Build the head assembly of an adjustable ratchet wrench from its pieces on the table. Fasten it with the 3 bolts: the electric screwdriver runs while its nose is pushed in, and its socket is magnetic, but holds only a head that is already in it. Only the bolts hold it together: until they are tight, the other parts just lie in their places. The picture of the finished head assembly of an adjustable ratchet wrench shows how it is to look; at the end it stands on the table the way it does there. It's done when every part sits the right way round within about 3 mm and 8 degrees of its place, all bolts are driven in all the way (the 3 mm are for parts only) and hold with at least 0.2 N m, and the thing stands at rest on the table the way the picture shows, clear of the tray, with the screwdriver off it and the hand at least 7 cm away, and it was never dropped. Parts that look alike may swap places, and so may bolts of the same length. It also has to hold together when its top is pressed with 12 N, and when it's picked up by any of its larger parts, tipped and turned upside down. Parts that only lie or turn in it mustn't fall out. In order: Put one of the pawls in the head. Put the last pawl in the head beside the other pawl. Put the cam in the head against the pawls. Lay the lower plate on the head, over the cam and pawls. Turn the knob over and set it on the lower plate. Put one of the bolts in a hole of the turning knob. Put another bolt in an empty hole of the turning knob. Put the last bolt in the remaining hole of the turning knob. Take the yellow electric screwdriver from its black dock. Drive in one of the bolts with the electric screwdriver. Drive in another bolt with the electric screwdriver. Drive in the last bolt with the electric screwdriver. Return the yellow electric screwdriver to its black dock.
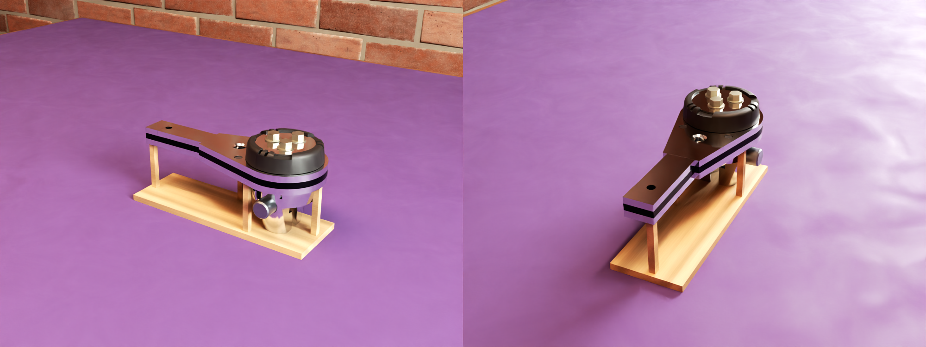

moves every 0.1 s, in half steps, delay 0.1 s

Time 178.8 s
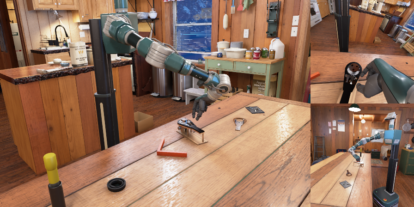C518 R547616549467593485468504595011t515528624i515565625m507543574r490541565l479539559e502534529

R497498503
hold
hold
hold
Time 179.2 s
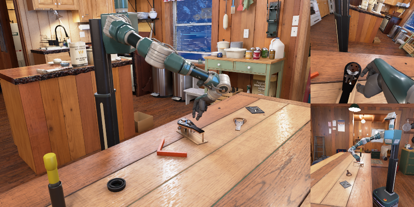C518 R547616549467593486468503595011t515528624i515565625m507543574r490541566l479539560e502534529

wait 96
Rt501502499i500498500
Rt502509494i500497501
Rt505518478i501488500
Rt505516465i502487500
Rt504507465i502489499l499500500
Rt501498480i501494499
